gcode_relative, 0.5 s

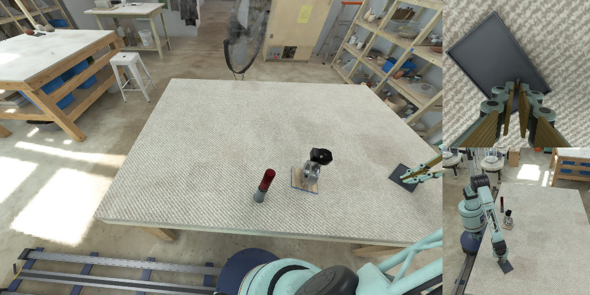R 588 -568 33, -1 20 -98, -100 -6 0, 8. Base. Head 12 50. Camera 56 226 686, 63 13 -77, 21 -98 0

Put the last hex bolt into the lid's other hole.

G91 G1 X-10.9 Y69.2 Z50.7 A8.3 B2.6 C0.6 S5.7
